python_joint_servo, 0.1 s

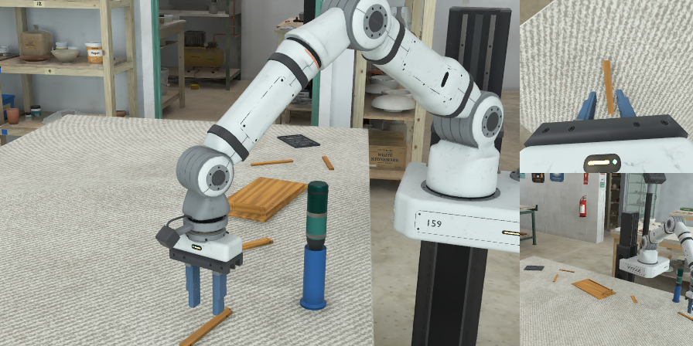R joints 35 53 78 0 48 -23, 588 -371 816, 0 0 -100, -21 -98 0, 36. Torso joints 480. Base. Camera 1469 6 1335, -91 -30 -30, -32 95 1
arm.servo_j([0.613, 0.933, 1.368, 0.000, 0.839, -0.399])
arm.gripper.move(0.036)
torso.move(0.480)
base.move(0.000, 0.000, 0.000)

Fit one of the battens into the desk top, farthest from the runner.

arm.servo_j([0.618, 0.947, 1.381, 0.000, 0.812, -0.405])
